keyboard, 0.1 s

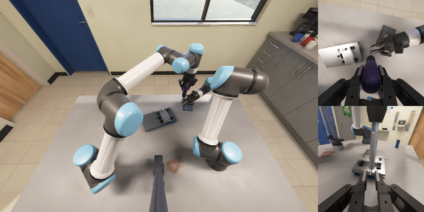R 220 744 592, -85 20 -49, -51 -7 86, 18. L 200 549 580, 0 100 1, 99 0 17, 34. Camera 1616, 0 80 60, 100 0 0

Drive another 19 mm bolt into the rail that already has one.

R> d4 f1 w2 i7 L> x9
